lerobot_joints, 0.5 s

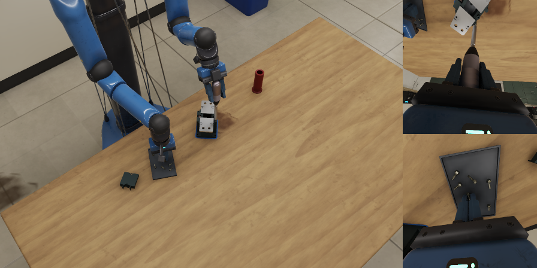R joints -8 10 77 1 -88 -147, 485 -158 16, -2 1 -100, -43 -90 0, 6. L joints -18 7 118 -2 -97 2, 525 79 246, 46 -12 -88, 26 97 0, 39. Torso joints 742. Base. Camera 1242 -577 1359, -45 37 -81, 64 77 -1
{"right_j1.pos": -7.8, "right_j2.pos": 9.8, "right_j3.pos": 76.7, "right_j4.pos": 0.6, "right_j5.pos": -87.7, "right_j6.pos": -146.8, "right_grip.pos": 6, "left_j1.pos": -17.8, "left_j2.pos": 6.7, "left_j3.pos": 118.4, "left_j4.pos": -1.6, "left_j5.pos": -96.9, "left_j6.pos": 2.1, "left_grip.pos": 42, "t1.pos": 742.3, "forward.pos": 0.0, "left.pos": 0.0, "turn_left.pos": 0.0}

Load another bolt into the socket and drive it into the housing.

{"right_j1.pos": -7.8, "right_j2.pos": 10.1, "right_j3.pos": 76.5, "right_j4.pos": 0.6, "right_j5.pos": -87.7, "right_j6.pos": -146.8, "right_grip.pos": 0, "left_j1.pos": -17.8, "left_j2.pos": 6.6, "left_j3.pos": 118.4, "left_j4.pos": -1.5, "left_j5.pos": -96.9, "left_j6.pos": 2.1, "left_grip.pos": 1, "t1.pos": 742.4, "forward.pos": 0.0, "left.pos": -0.1, "turn_left.pos": 0.0}
